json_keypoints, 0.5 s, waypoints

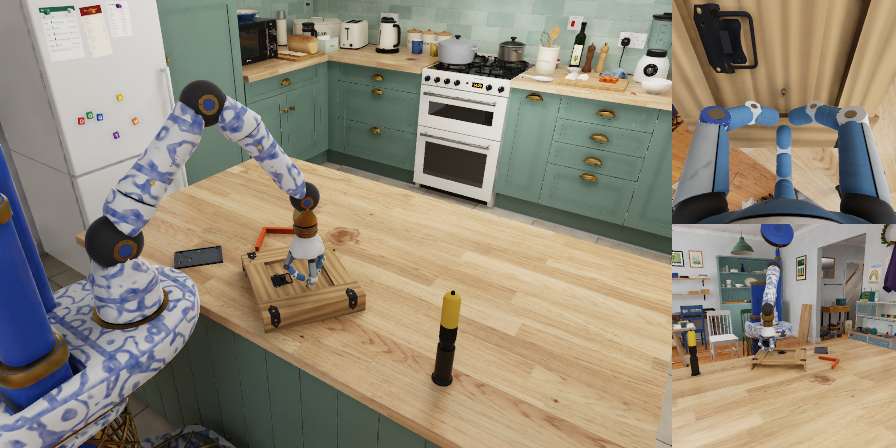R 458 -182 77, 0 0 -100, 43 -90 1, 13, tips 0 -15 132, 13 7 132, -12 7 132. Base. Camera -384 -886 868, 71 51 -49, 59 -81 0
{"arm": {"points": [457.6, -181.5, 197.3, 450.9, -166.9, 77.2, 465.3, -197.0, 77.4], "thumb": [0.0, -15.1, 132.4], "index": [12.9, 7.0, 132.2], "middle": [-12.5, 7.1, 132.4]}, "base": [0.0, 0.0, 0.000]}

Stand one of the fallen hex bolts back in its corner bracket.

{"arm": {"points": [492.4, -131.8, 162.2, 461.0, -150.6, 46.7, 475.1, -180.0, 52.4], "thumb": [0.0, -14.7, 132.3], "index": [12.9, 8.0, 132.1], "middle": [-13.5, 8.2, 132.4]}}
